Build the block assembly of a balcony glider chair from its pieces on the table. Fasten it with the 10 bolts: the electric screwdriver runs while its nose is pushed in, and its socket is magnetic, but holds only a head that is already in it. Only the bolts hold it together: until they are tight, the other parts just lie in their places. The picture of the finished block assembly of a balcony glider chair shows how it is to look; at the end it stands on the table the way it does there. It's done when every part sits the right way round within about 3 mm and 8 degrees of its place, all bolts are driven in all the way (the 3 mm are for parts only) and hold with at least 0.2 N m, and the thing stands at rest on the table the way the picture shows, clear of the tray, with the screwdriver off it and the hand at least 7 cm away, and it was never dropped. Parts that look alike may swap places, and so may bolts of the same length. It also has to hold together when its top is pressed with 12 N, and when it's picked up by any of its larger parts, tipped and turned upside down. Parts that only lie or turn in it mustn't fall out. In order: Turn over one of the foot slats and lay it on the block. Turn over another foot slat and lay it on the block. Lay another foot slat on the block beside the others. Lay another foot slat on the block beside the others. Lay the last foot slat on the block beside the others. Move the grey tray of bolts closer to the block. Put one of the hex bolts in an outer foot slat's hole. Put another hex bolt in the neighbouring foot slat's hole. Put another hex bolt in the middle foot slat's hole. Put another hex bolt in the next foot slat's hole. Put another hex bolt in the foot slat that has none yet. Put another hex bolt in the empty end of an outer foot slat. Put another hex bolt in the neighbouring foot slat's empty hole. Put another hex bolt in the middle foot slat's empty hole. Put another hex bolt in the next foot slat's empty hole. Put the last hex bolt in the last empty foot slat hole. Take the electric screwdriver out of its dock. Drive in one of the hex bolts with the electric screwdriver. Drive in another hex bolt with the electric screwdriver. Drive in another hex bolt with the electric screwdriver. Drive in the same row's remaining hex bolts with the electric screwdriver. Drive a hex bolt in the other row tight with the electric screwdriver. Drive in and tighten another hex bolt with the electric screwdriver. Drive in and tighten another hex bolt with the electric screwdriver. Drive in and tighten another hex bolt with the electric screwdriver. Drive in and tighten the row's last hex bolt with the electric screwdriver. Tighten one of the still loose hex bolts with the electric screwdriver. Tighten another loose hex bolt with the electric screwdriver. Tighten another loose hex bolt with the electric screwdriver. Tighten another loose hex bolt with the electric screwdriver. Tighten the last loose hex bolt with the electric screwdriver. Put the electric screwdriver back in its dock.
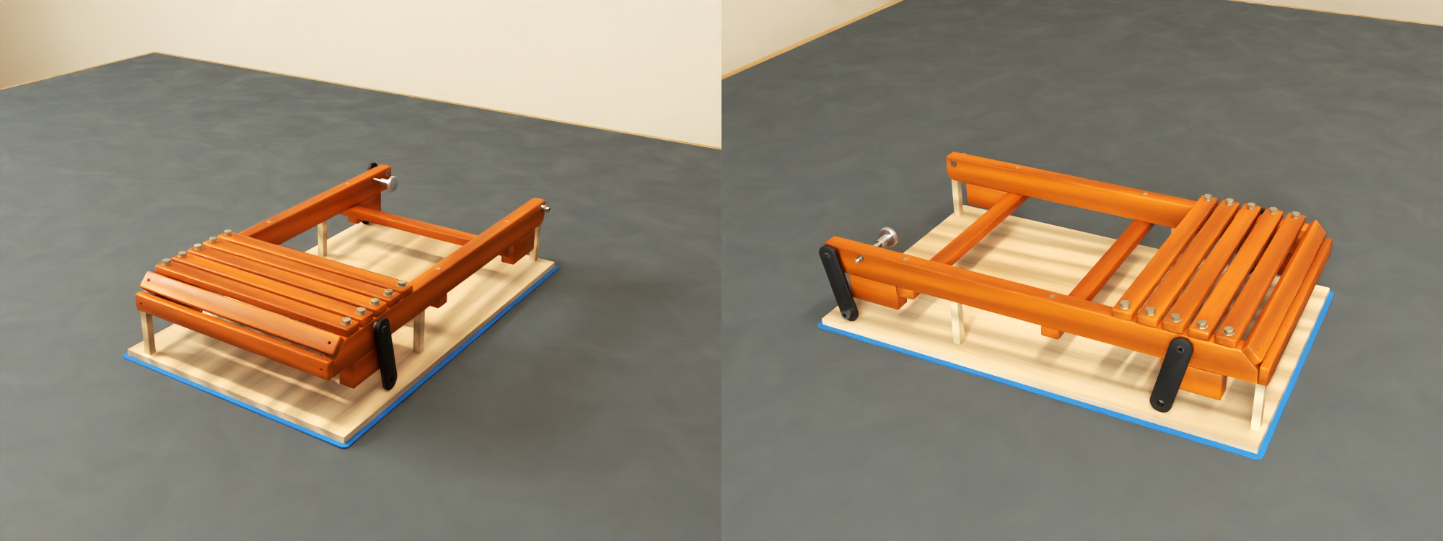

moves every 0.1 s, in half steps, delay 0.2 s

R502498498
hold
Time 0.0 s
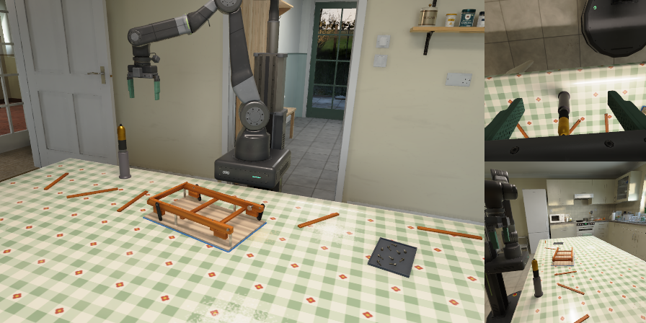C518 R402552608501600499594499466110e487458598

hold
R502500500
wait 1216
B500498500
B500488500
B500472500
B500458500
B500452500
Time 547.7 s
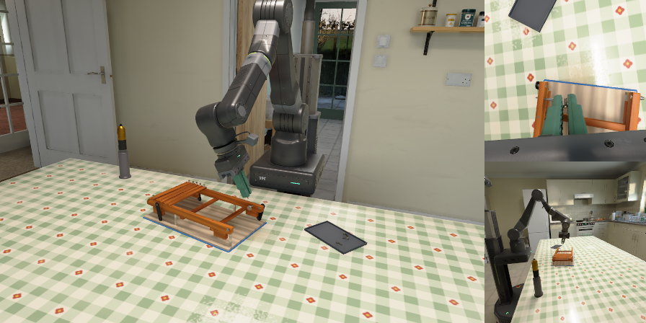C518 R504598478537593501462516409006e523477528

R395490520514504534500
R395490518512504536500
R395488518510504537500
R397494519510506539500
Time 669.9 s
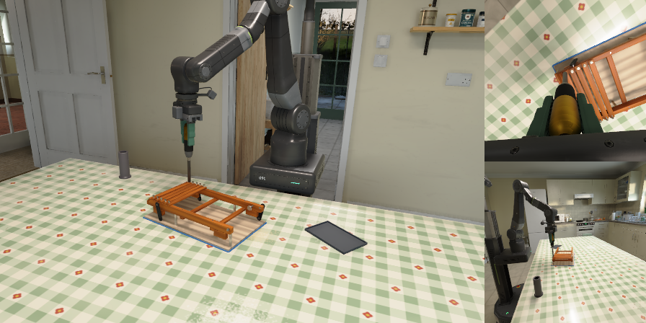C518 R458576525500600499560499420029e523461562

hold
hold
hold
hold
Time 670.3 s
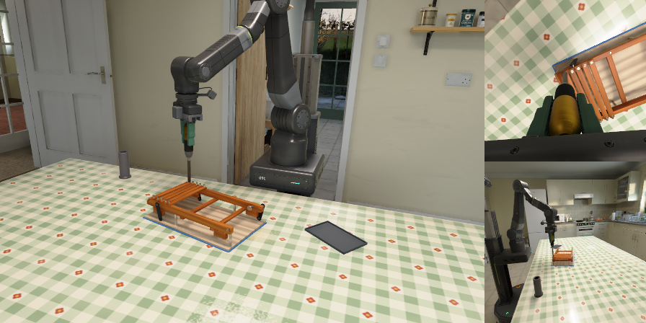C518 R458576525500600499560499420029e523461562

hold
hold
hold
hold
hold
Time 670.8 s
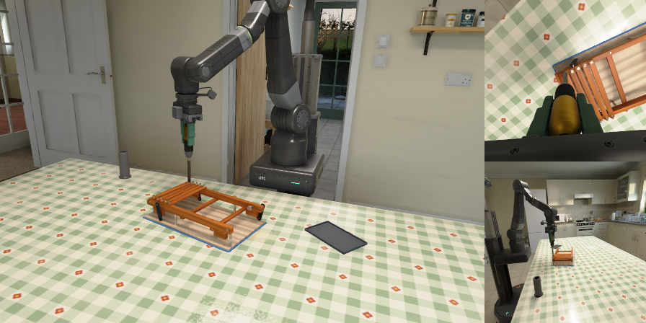C518 R458576525500600499560499420029e523461562

hold
hold
hold
hold
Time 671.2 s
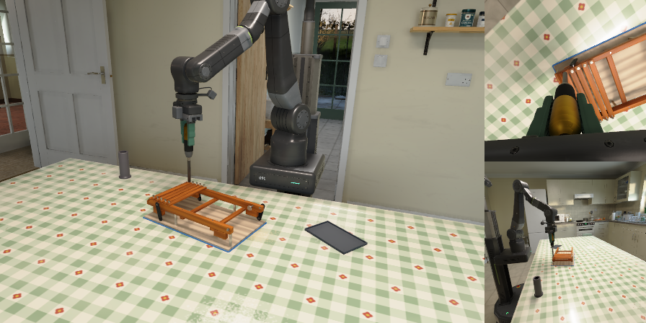C518 R458576525500600499560499420029e523461562

hold
hold
hold
hold
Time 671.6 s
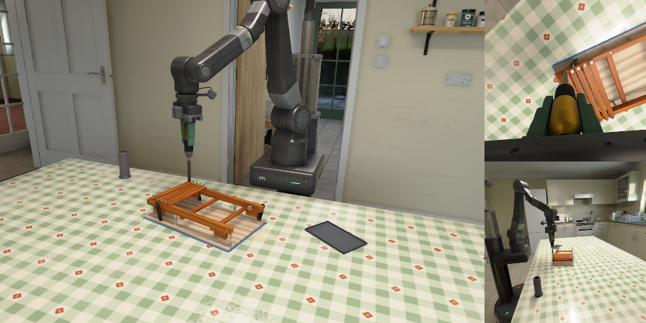C518 R458576525500600499560499420029e523461562

hold
hold
hold
hold
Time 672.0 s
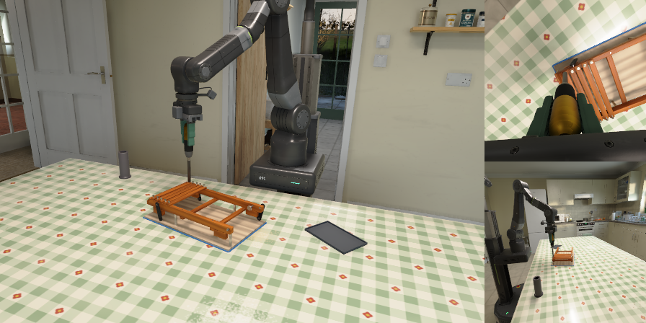C518 R458576525500600499560499420029e523461562

hold
hold
hold
hold
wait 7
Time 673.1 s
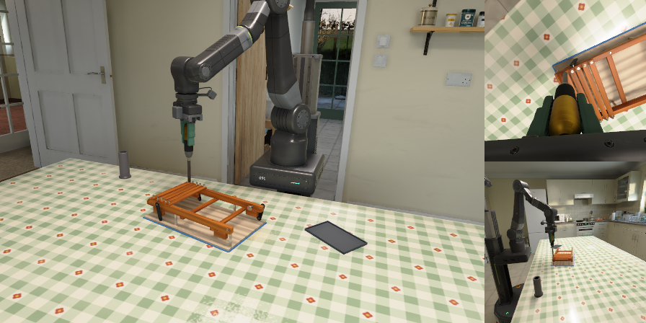C518 R458576525500600499560499420029e523461562

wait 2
R502500500
R502494500
R502486500
R502476498
R505476494
R505486491
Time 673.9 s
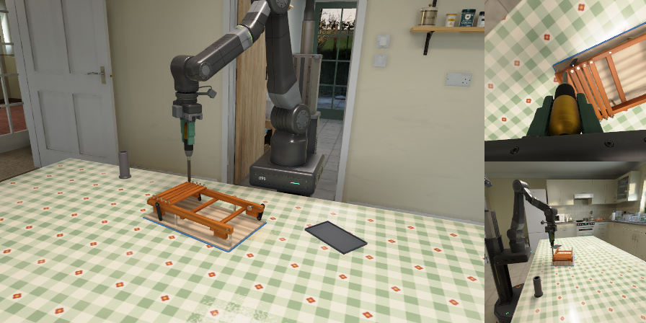C518 R458573524500600500560500420029e524461563

R505494493
R502498496
hold
hold
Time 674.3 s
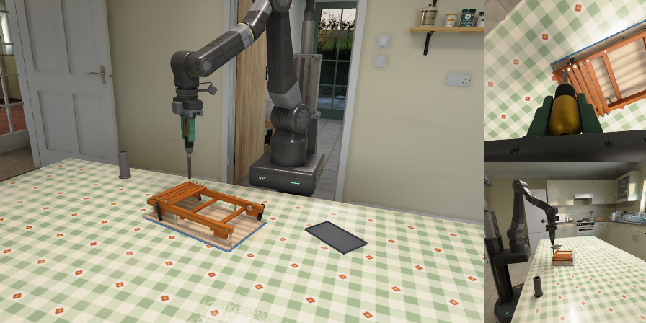C518 R459572523500600500560500420029e524461562

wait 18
R504498500
R508498499500494500500
R510500497500490500500
R514500498500486500500
R514502498500486500500
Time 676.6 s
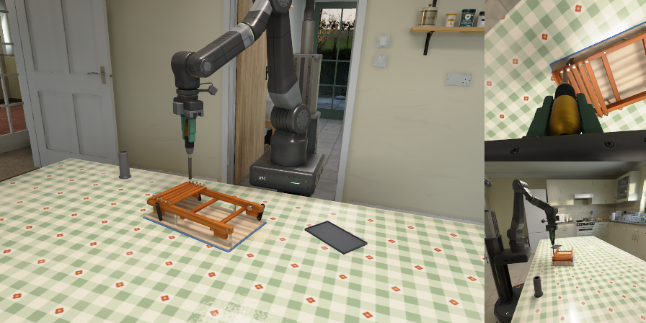C518 R460572522500600500563500422029e525461562

R510502497498492500500
R506502499498496500500
hold
R502498500
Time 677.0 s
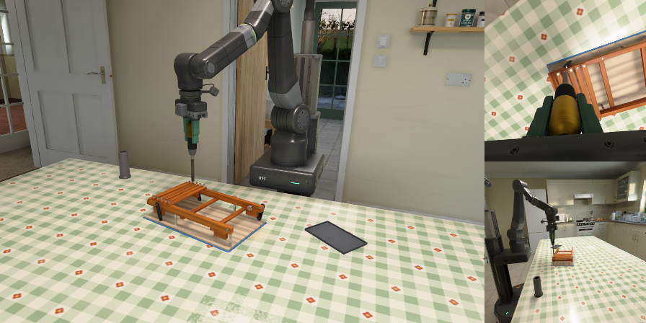C518 R462573522501600499568499427029e525460562

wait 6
R502496504
hold
hold
R502498500
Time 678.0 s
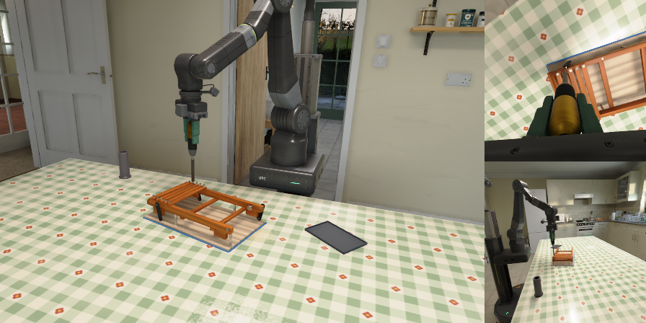C518 R462573522501600499569499427029e526460563

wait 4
R502500502
R502504502
R502504500
hold
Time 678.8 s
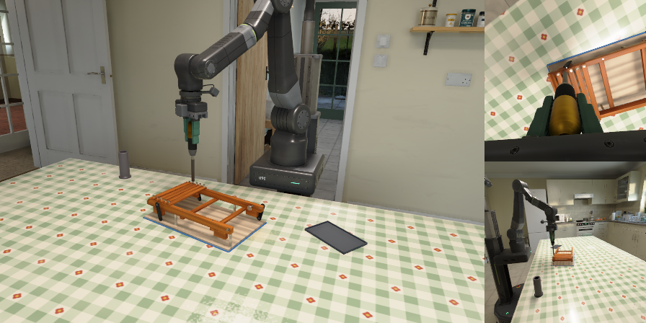C518 R462574522501600499569499427029e525460562

R502498502
R502498504
R502498504
R502498504
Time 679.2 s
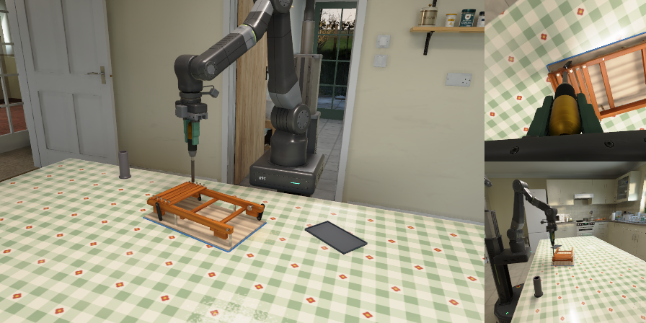C518 R462574522500600499569499427029e525460562

hold
R500500502
hold
hold
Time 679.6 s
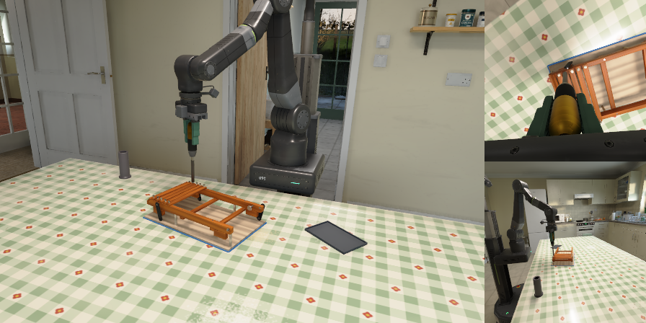C518 R461574523501600499569499427029e525461562

R502500500
hold
hold
hold
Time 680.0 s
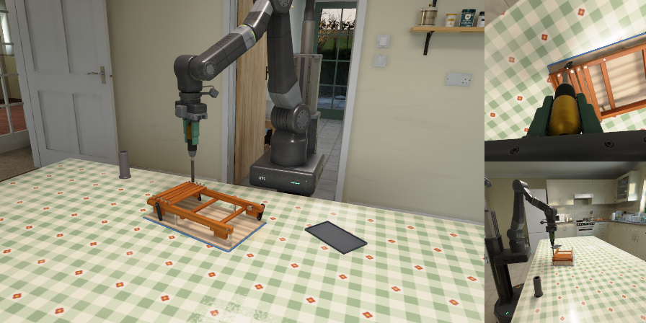C518 R461574523501600499569499427029e525461562

hold
R502502502
R500504502
R500508502
R502510500
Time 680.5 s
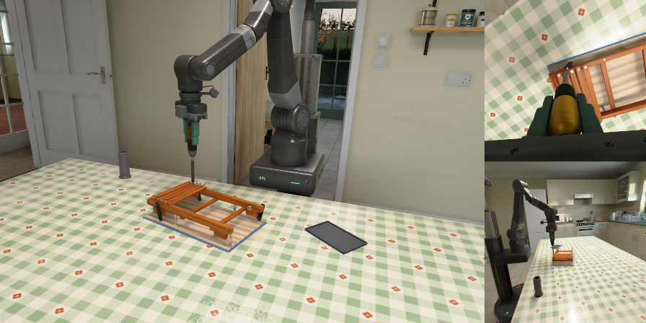C518 R462574523501600499569499427029e525461562

R502510500
hold
hold
hold
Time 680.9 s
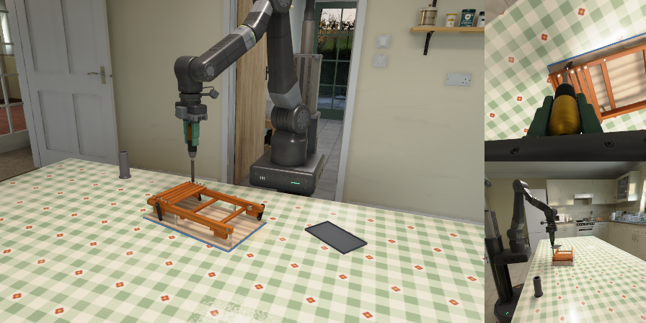C518 R462575523501600499569499427029e524461562

hold
hold
hold
hold
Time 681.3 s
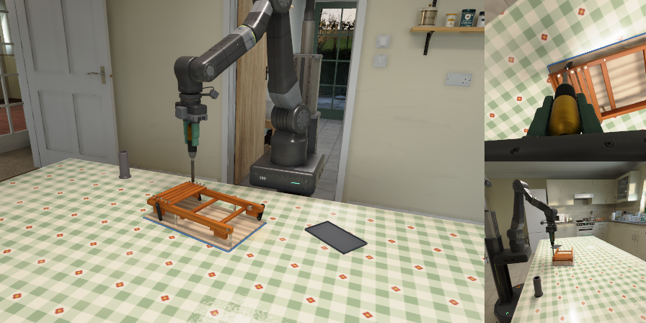C518 R462575523501600499569499427029e524461562

hold
hold
hold
hold
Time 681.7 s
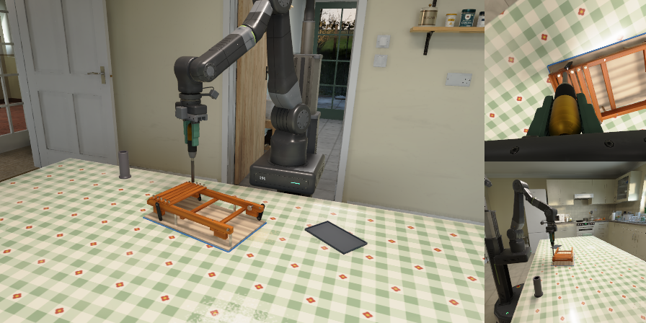C518 R462575523501600499569499427029e524461562

hold
hold
hold
hold
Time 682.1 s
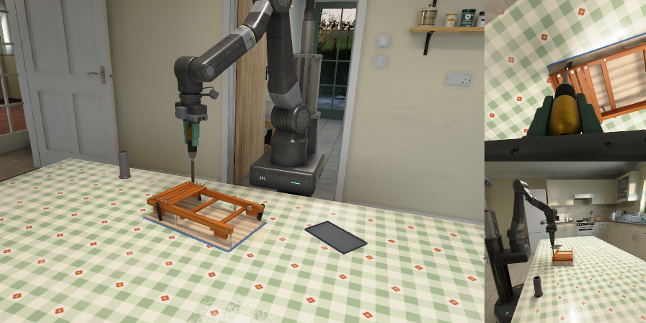C518 R462575523501600499569499427029e524461562

hold
hold
hold
hold
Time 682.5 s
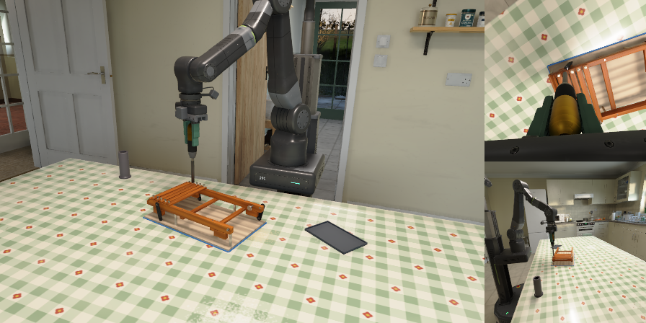C518 R462575523501600499569499427029e524461562

R502498500
R502492500
R502486498
R502478496
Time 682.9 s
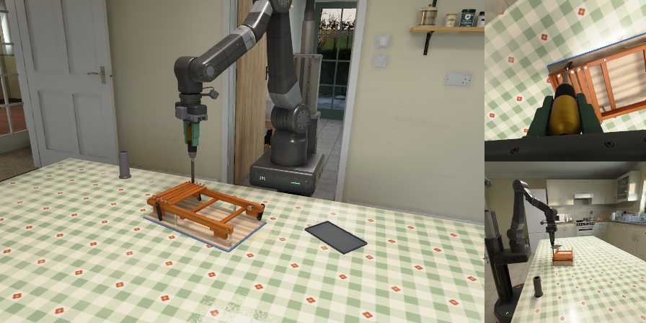C518 R462575523501600499569499427029e525461562

R505480493
R507490491
R505496493
hold
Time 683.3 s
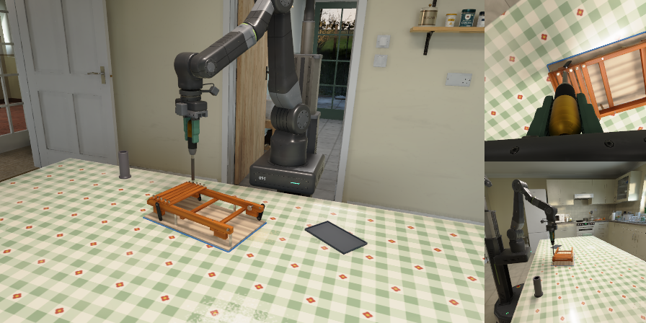C518 R462572521501600499569499427029e526460563

hold
hold
hold
hold
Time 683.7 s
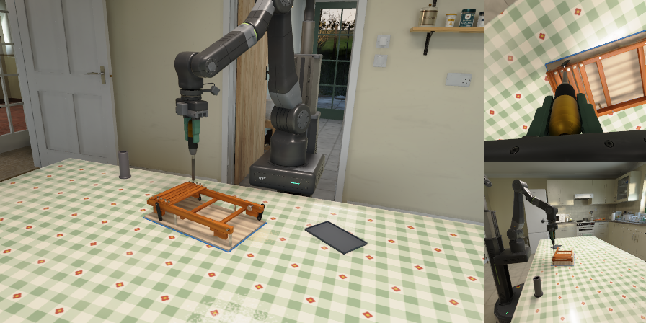C518 R462572520501600499569499427029e526460562

hold
hold
hold
hold
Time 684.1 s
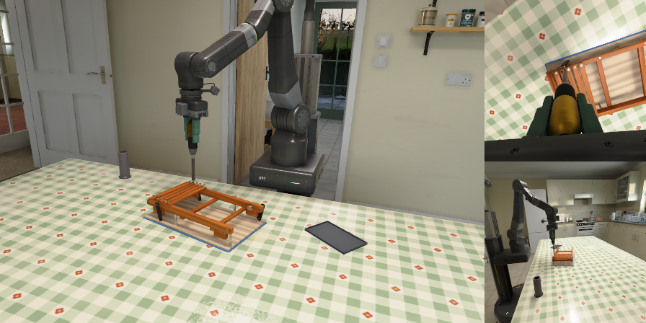C518 R462572521501600499569499427029e526460562

hold
hold
hold
hold
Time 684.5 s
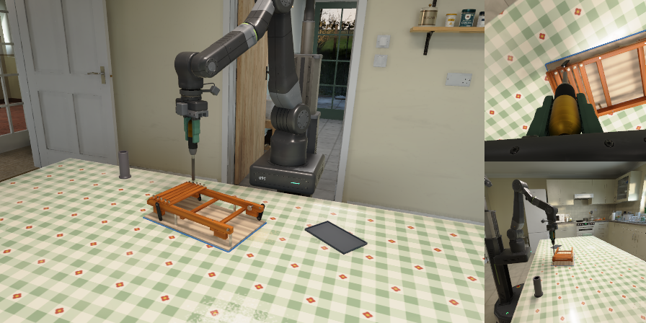C518 R462572521501600499569499427029e526460562

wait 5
R504498500500494500500
R508498499500486500500
R512498499500478500500
R516500498500474502500
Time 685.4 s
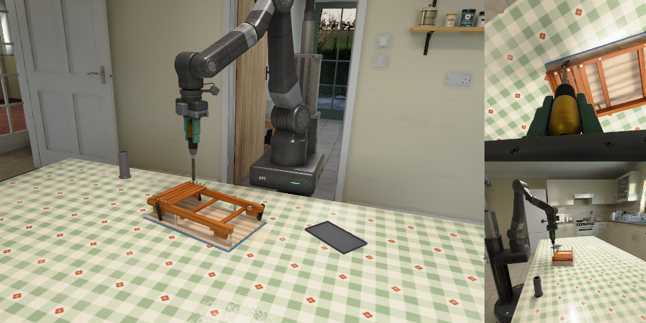C518 R463572520501600499572499431029e526460562

R514502498500480502500
R508504499500488500500
hold
hold
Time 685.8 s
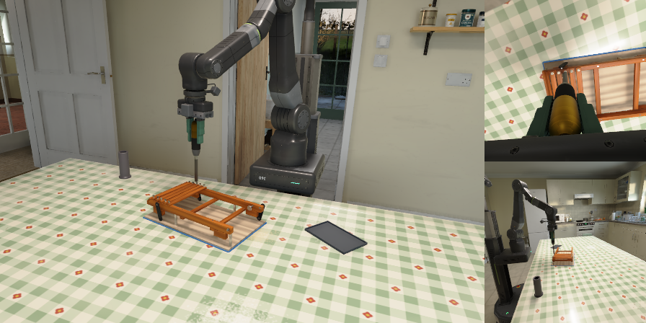C518 R465573520500600499581499442029e527460563

hold
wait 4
R504502502
R506504503
R504504500
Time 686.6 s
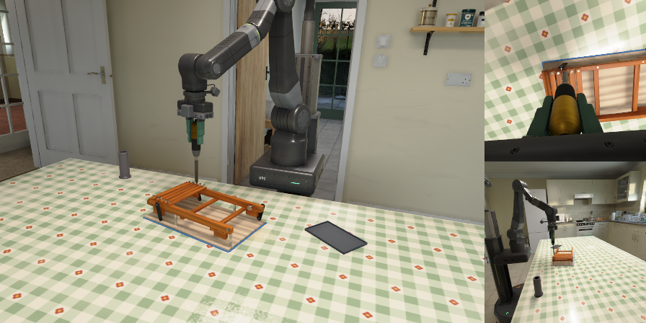C518 R465573520501600499582499442029e527460562

hold
R500498502
hold
R500498504
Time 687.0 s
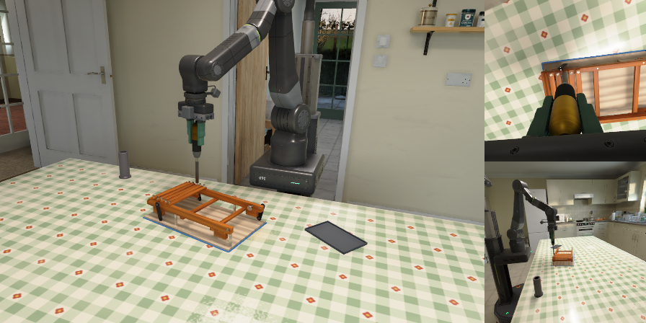C518 R465574520501600499582499442029e527460562

hold
hold
R502500500
R502502500
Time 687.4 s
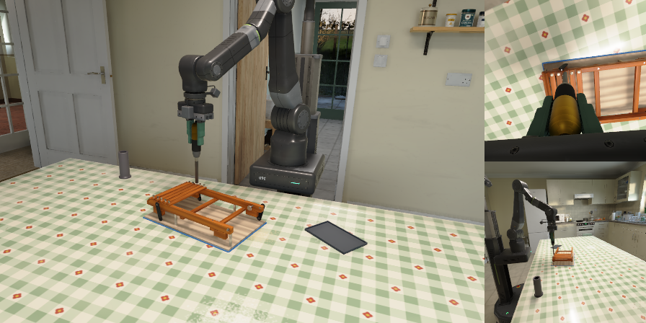C518 R465574520501600499582499442029e527460562

hold
hold
hold
hold
hold
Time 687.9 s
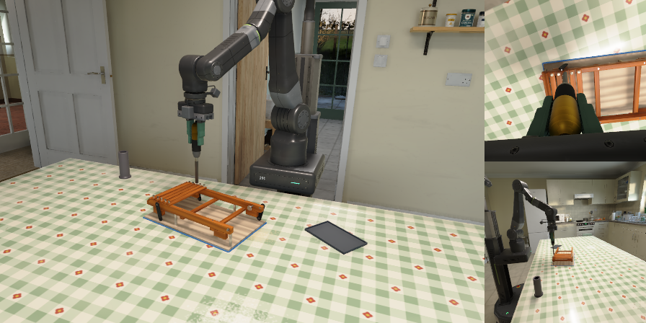C518 R465574520501600499582499442029e527460562

hold
hold
R500498502
hold
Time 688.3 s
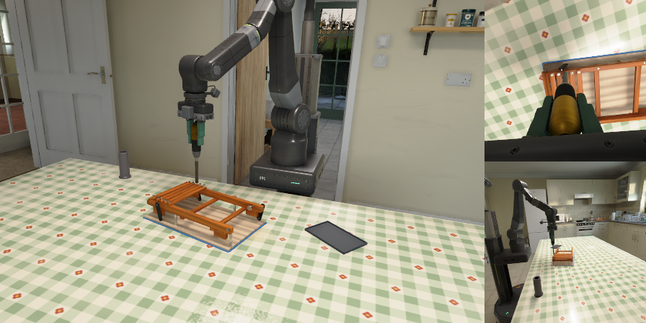C518 R465574520501600499582499442029e527460562

R500496500
R502494500
hold
hold
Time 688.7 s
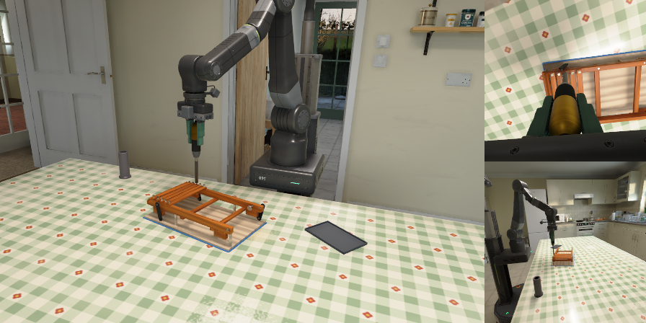C518 R465574520501600499582499442029e527460562

hold
hold
hold
hold
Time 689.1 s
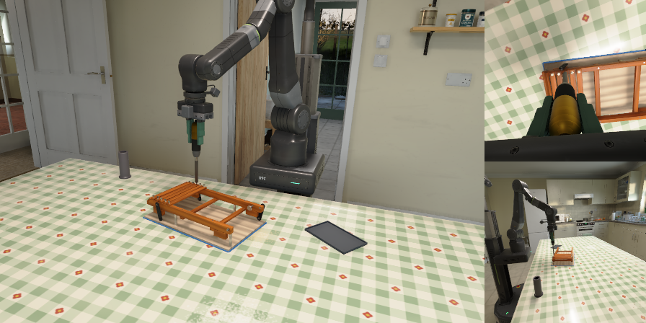C518 R465574520501600499582499442029e527460562

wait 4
R502500502
R500502500
R500502500
hold
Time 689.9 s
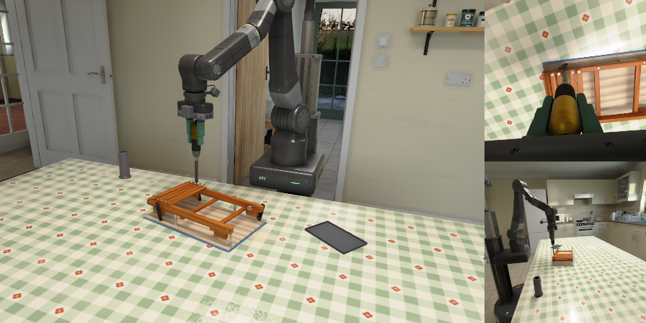C518 R465574520501600499582499442029e527460562

hold
hold
hold
hold
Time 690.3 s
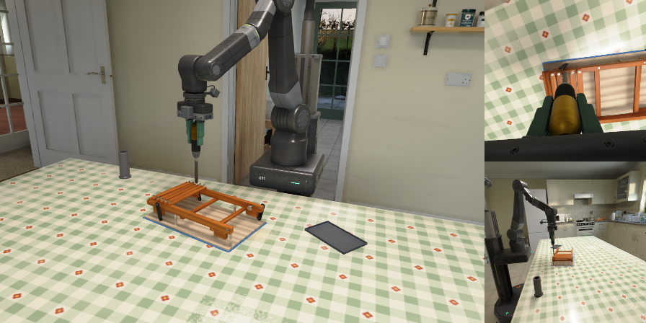C518 R465574520501600499582499442029e527460562

hold
hold
hold
hold
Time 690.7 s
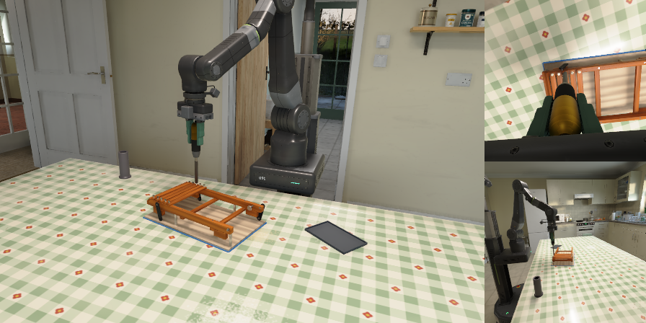C518 R465574520501600499582499442029e527460562

R502498502
R502496502
hold
R502496500
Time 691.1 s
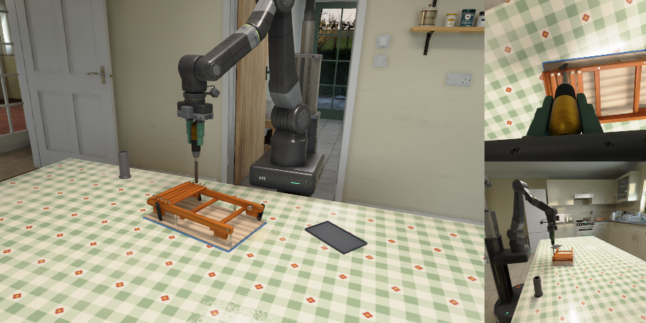C518 R465574520501600499582499442029e527460562

hold
hold
hold
hold
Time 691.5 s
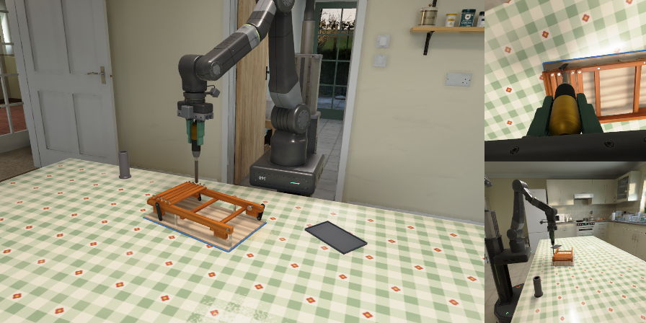C518 R465574520501600499582499442029e527460562

hold
hold
hold
hold
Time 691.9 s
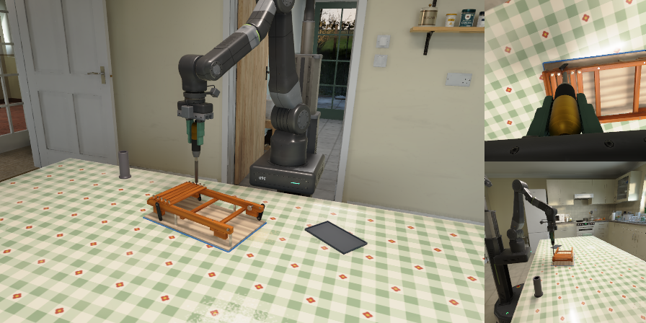C518 R465574520501600499582499442029e527460562

hold
R502500500
R502502498
hold
R502500500
hold
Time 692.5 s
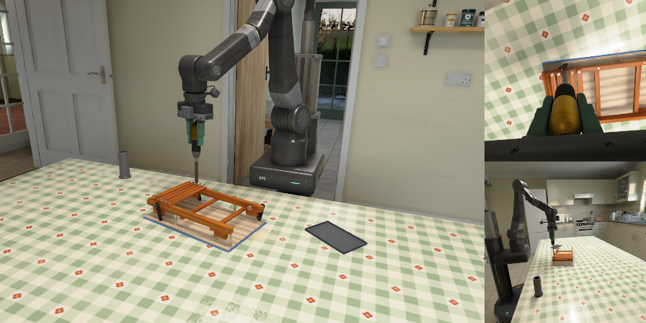C518 R465574520501600499582499442029e527460562

hold
hold
hold
hold
